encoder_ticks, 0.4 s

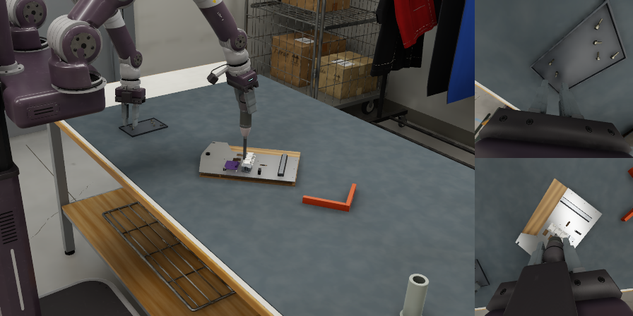R joints 1 43 26 76 -1 21 1, 572 -201 200, 26 -1 -97, -2 -100 1, 36. L joints 10 37 83 35 10 33 -156, 386 225 38, -13 -12 -98, 68 -73 0, 24. Torso joints 811. Base. Camera -430 -1482 845, 54 71 -45, 80 -59 2
2062,2536,2339,2913,2036,2285,2059,36,2164,2468,2996,2451,2161,2422,275,24,811,0,0,2048

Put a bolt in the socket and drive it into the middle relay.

2061,2539,2342,2913,2036,2277,2060,26,2163,2468,2996,2451,2160,2423,277,24,811,0,0,2048
